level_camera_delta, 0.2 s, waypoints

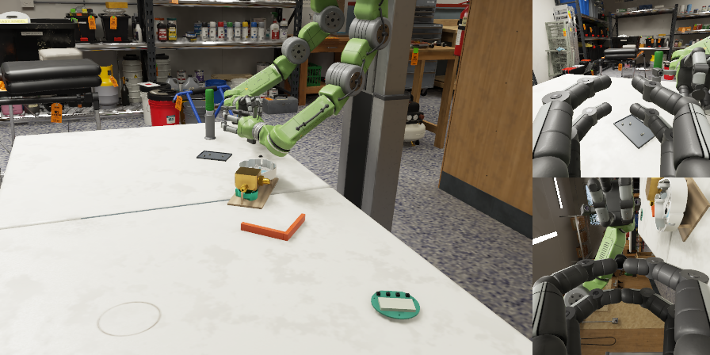R -24 422 1673, 36 0 -93, 0 100 0, 5, tips 18 -11 131, 18 10 131, -18 6 129, -18 -6 129. L -105 409 1573, -64 -6 77, 77 6 64, 22, tips 18 19 147, 18 -19 147, -18 -19 147, -18 19 146. Base. Camera 1355, 1 37 93, 100 -3 0

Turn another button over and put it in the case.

R500500500500500500495t500508495i500489494m500493496r500507496 L541516527500520495501i500500500m500500500r500501501 B500500500
